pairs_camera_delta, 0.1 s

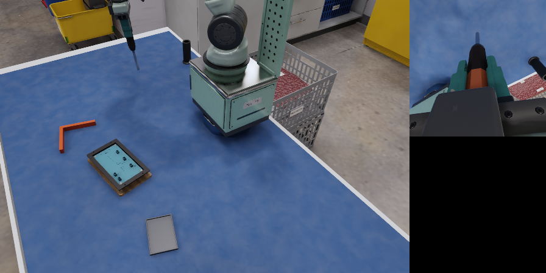R -293 -401 1232, 7 69 72, -11 -71 69, 27. Camera 1602, 0 -72 -69

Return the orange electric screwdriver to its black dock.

position x=+18 y=-45 z=+31 rotation rx=-2.5 ry=+0.7 rz=+0.0 grip=-27
